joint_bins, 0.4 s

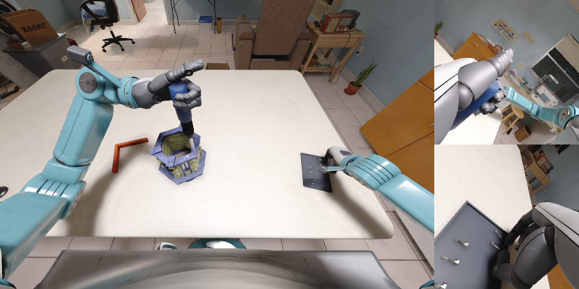R joints -8 60 -4 124 15 -67 60, 427 -424 10, 5 -10 -99, 92 -38 9, 3, tips 17 33 106, 18 61 108, 7 43 74. L joints 46 30 -23 113 121 -70 43, 367 44 345, -77 -64 -2, -64 77 3, 0, tips 67 -94 80, 22 -43 79, 5 -39 75. Torso joints 242. Base. Head 0 55. Camera 166 0 525, 57 0 -82, 0 -100 0

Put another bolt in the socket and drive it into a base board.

128 128 128 128 128 128 128 9 128 128 128 128 128 128 128 128 128 127 128 128 129 128 128 128 0 128 128 128 128 128 128 128 128 128 128 128 128 128 128 128
